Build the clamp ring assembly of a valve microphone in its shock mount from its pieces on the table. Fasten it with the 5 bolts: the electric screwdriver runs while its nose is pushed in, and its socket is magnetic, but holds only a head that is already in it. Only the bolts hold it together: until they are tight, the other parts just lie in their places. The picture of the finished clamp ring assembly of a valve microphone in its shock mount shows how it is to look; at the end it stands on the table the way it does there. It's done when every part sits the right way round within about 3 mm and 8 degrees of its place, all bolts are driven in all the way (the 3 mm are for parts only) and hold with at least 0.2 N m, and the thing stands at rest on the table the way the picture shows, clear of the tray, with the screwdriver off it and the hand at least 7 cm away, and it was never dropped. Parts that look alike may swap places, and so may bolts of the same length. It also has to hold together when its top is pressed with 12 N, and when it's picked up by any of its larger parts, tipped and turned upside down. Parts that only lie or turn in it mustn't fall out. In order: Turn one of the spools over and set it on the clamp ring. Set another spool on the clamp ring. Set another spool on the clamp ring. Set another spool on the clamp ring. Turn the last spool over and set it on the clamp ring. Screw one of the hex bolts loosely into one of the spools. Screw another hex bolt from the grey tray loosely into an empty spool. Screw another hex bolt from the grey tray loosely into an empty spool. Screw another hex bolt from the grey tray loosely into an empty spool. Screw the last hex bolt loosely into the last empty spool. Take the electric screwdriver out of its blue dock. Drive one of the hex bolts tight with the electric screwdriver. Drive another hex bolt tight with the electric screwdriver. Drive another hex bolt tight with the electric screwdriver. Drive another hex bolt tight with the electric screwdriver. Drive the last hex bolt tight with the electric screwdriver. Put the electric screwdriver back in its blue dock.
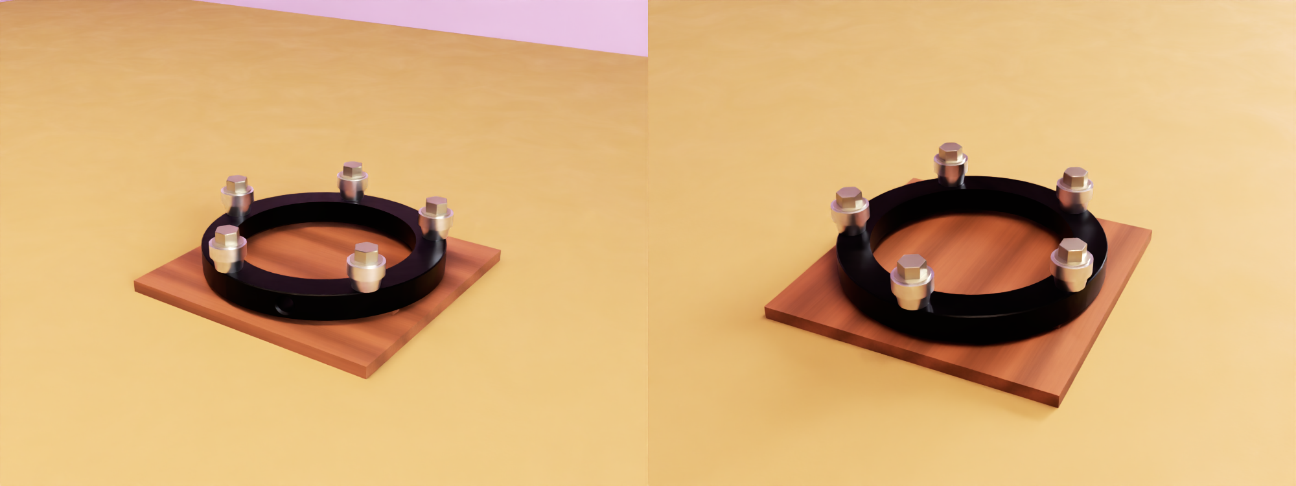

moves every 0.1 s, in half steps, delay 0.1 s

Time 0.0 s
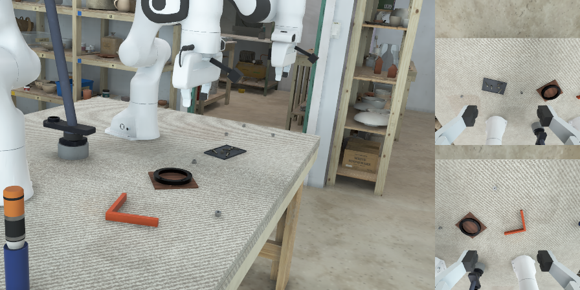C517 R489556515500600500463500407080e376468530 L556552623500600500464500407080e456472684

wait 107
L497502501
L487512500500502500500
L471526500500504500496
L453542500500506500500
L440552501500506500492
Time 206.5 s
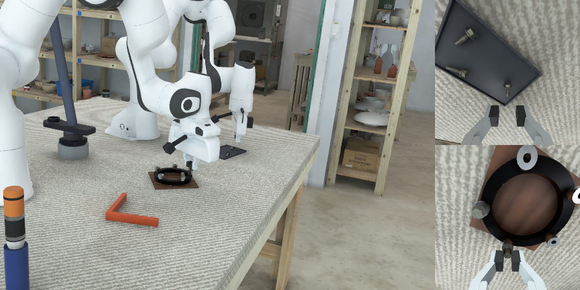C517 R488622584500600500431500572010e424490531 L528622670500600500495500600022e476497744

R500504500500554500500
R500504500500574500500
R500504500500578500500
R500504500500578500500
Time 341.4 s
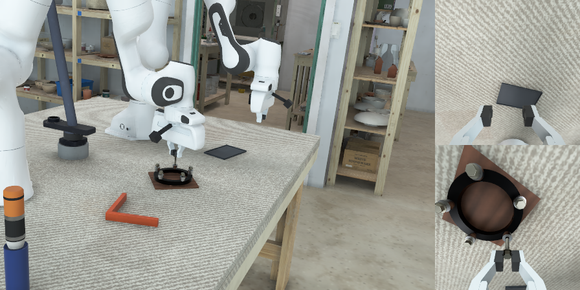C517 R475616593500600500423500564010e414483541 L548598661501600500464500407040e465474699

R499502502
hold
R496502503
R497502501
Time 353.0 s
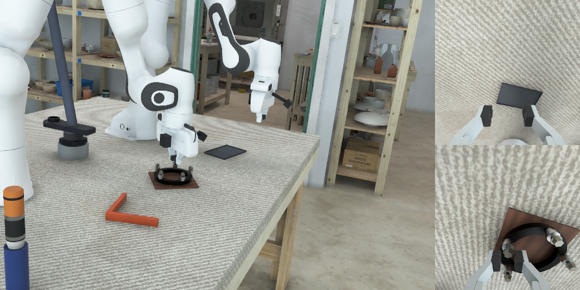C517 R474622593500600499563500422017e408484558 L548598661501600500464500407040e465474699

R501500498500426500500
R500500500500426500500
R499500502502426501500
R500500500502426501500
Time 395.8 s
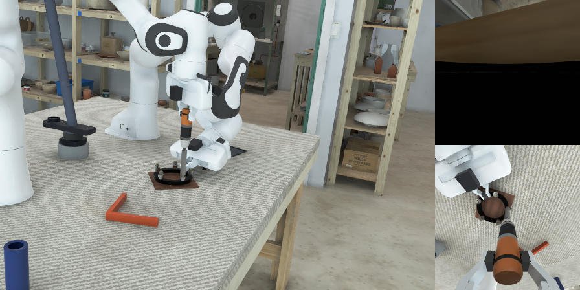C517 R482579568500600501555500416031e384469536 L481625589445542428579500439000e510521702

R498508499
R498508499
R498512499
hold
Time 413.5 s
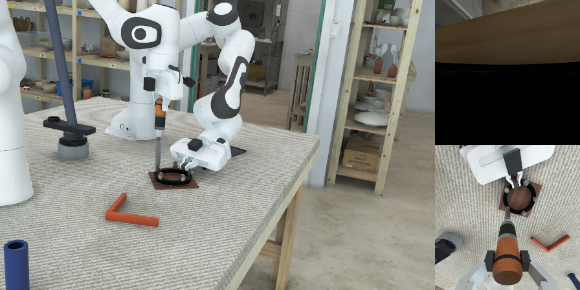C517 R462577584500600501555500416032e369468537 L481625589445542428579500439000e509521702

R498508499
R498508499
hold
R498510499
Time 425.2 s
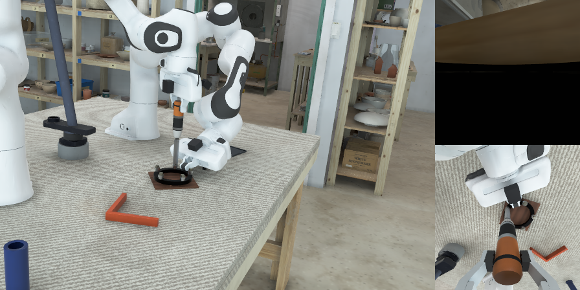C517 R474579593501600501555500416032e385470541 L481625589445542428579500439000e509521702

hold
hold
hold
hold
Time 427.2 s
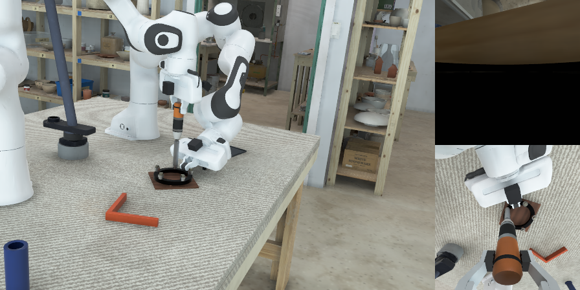C517 R475580593500600501555500417032e386470541 L482625589445542428579500439000e509521702

hold
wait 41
R496512498
R496506498
R495496497
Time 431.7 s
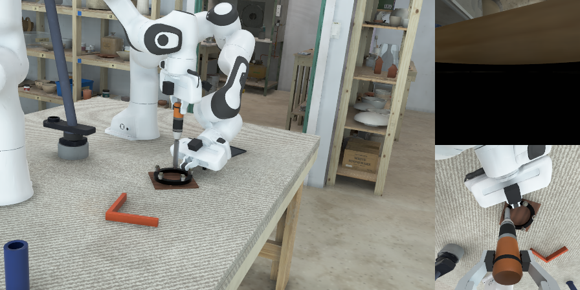C517 R475580593500600501555500416032e386470541 L482625589445542428579500439000e509521702

R496488498
R496482498
R498470499
R500464500
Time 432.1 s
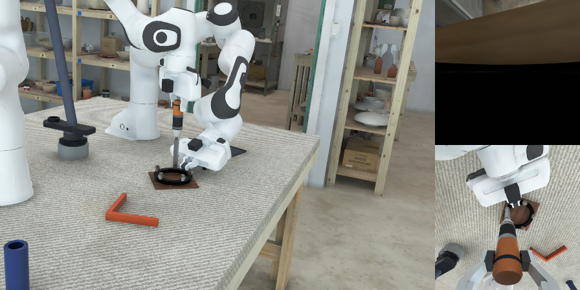C517 R474577593501600501555500416032e384470541 L482625589445542428579500439000e509521702

R502474501
hold
hold
hold
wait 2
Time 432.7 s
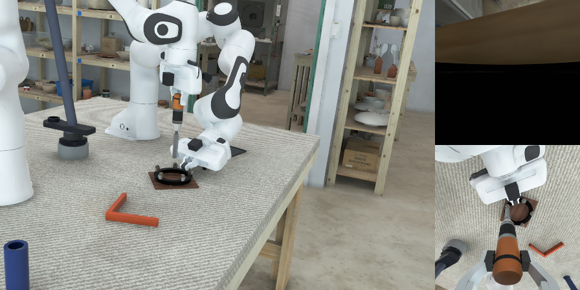C517 R474573593500600500555500416032e381469540 L482625589445542428579500439000e509521702

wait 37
R500494500 L501506503
R500480500 L503496504
R498464495 L505482504
R491454472500506500500 L504470506
R483454446500514500500 L508466511501502498514
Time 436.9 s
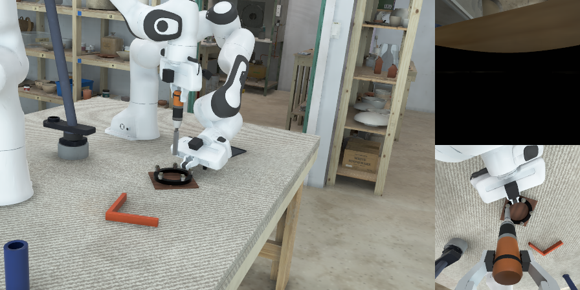C517 R474570592500600500555501416032e379469540 L482623589445542428580500439000e509519703

R473468421500522500500 L519462520499504493506
R467484405499526502500 L529462531501506485508
R466490398499526502500 L546470553504512469500
R468488399500526500500 L560478566507520457500
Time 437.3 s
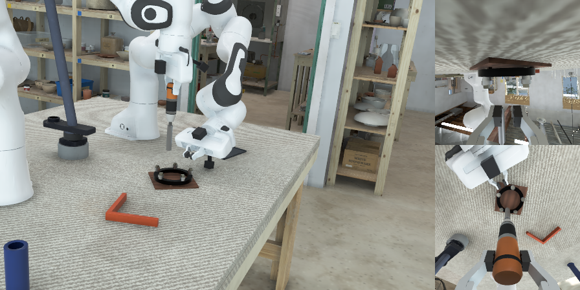C517 R469563577500600501542501409032e365468537 L486616594446546429578496438009e503508706

R467488401498526499500 L571482575509524453505
R465490400497526501500 L571482575509524453510
R467490401497526501500 L573480576510526454500
R468490399499526502500e446514508 L572480573512530455504
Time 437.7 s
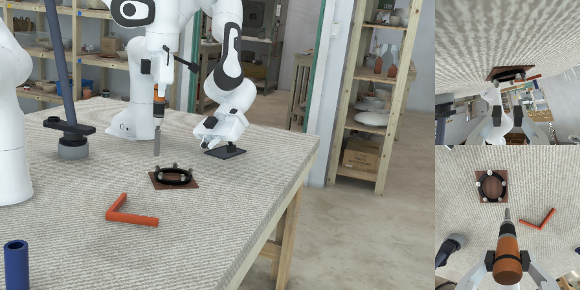C517 R462561556500600501525501403032e351469535 L499611609454566440563476426016e489490706

R466490398499526502500 L573480576513532458500
R466488398498526499500 L570480577514532460505
R468488399498526499500 L572478578516534461500e446466483
R469488397497526501500 L573478576518536462505
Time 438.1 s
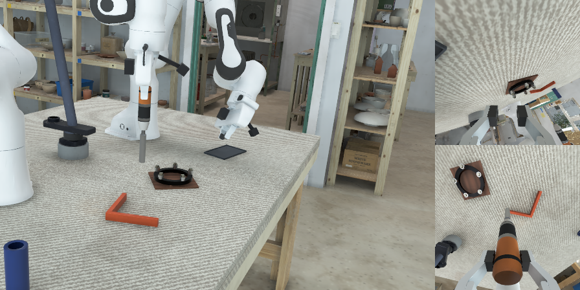C517 R455559535500600501506501400032e340472536 L514607625466583456535467412025e475479702

R469490397499528502500 L573480576520536463500
R466488398499528502500 L571478575519538465504
R466488398497526501500 L573478576522538468500
R466488398497526501500 L572480578523538471504
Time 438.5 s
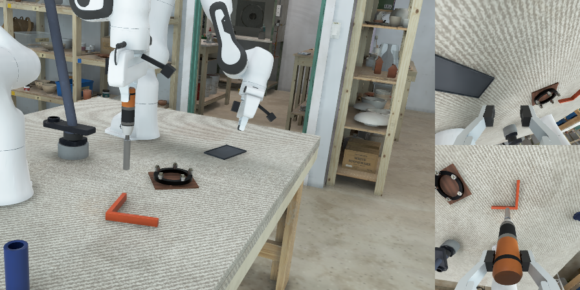C517 R448557514500600501486501401032e335474539 L529602641481595475501474403034e466474698

R467490396498526499500 L564482570523536473500
R467490396498526499500 L557482562522532477500
R469490397499526502500 L544486547517526483500
R468490399499526502500 L534490536512518488500
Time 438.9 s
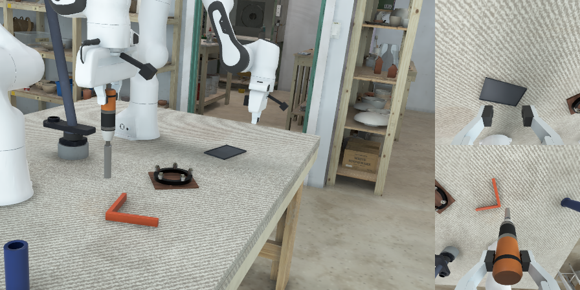C517 R441555492501600501468501405032e335475542 L543598656495600494472492404038e463473697

R468488399497528501500 L518496517508508493500
R466488398497528501500 L506498505504502497505
R467490396500526500500
R465490395500526500500
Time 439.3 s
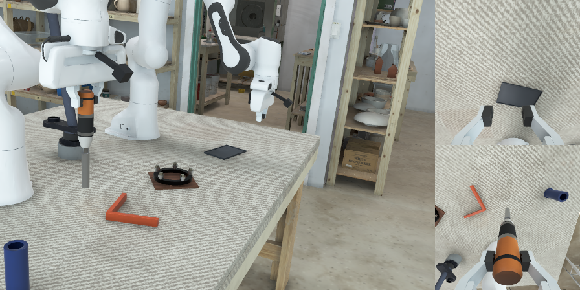C517 R434553471500600500450501414032e341472541 L547597661500600500463500407038e463473698

R466490398497526501500 L499500497500500500497
R466488398497526501500
R469490397497526501500 L500502500
R469490397498526499500
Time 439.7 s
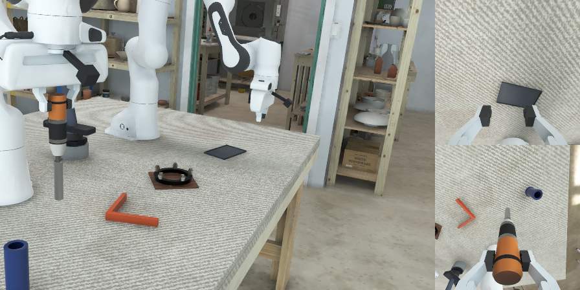C517 R427551450501600501435501424032e349469536 L547597660500600500463500407040e463473698

R471492402498526499500
R472498409498524499500
R480514433499518502500
R486530458499510502500
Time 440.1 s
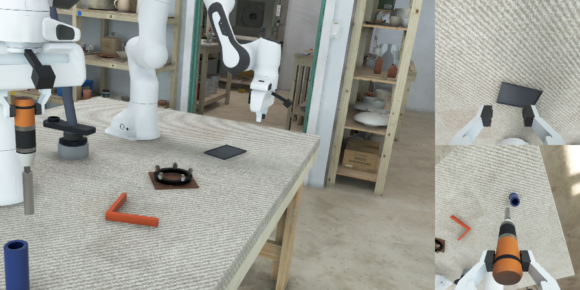C517 R421550430501600500422501438032e358468528 L547597661500600500463500407040e464473698

R495534482
R498534495498502499500
R502534501
R499538502
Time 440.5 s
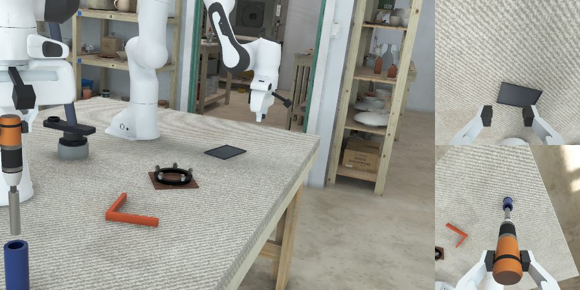C517 R419557424501600500419501442032e362468524 L547597661500600500463500407040e464473698

R500550500
R500564500
R500570500
R498568499
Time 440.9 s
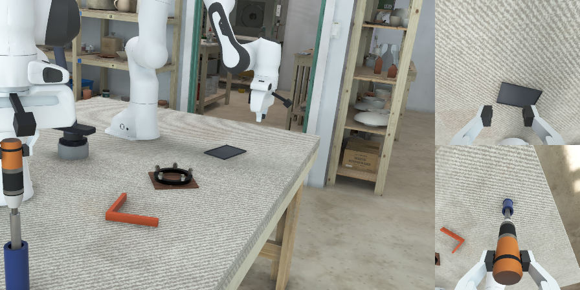C517 R419567424501600500418501442032e366468520 L547597661500600500463500407040e464473698

R497564501
R499554502
R502538501
R502526501
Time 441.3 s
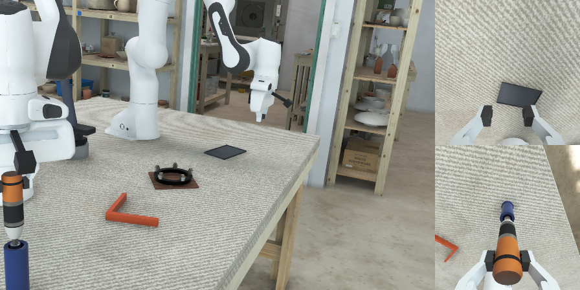C517 R418581424501600500418501442032e372469515 L547597661500600500463500407040e464473698

R501520498
R500516500
R500508500
hold
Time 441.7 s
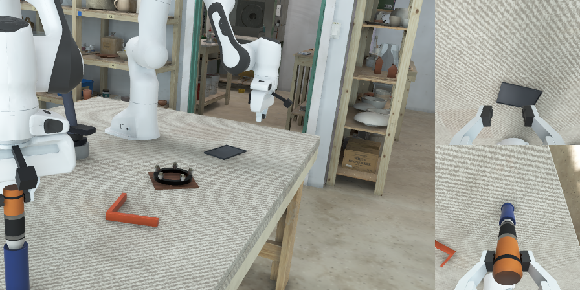C517 R419586424501600500419501442032e375470512 L547597661500600500463500407040e464473698

hold
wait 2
R500502500500500500520
hold
hold
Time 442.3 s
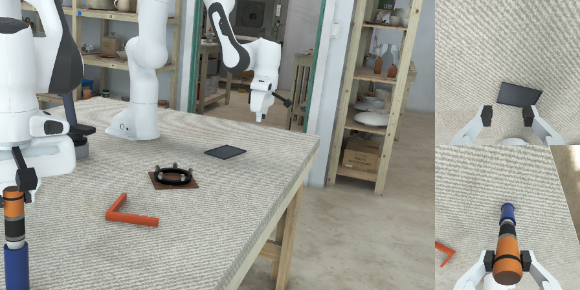C517 R419586424501600500418501442042e375470512 L547597661500600500463500407040e464473698

hold
R500496500
R500484500
R500468500
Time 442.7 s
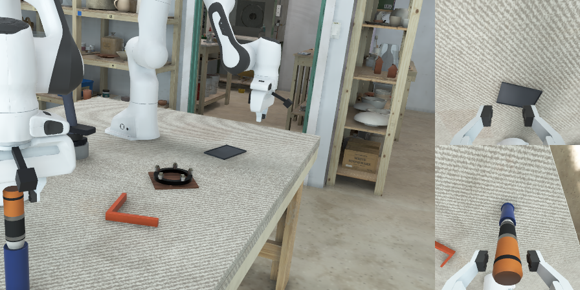C517 R419586424501600500419500442052e375470512 L547597661500600500463500407040e464473698

R498450499
R500438500
R500436500
R499444502
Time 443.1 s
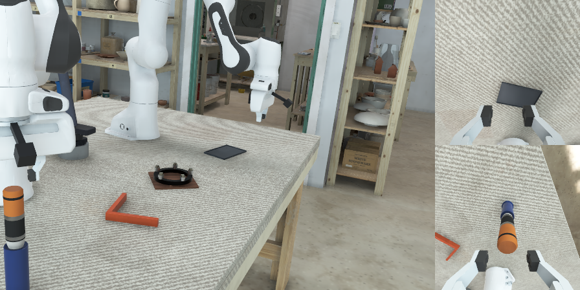C517 R419575424501600499418500442052e370468517 L547597661500600500463500407040e464473698

R500456500
R502470501
R500486500
hold
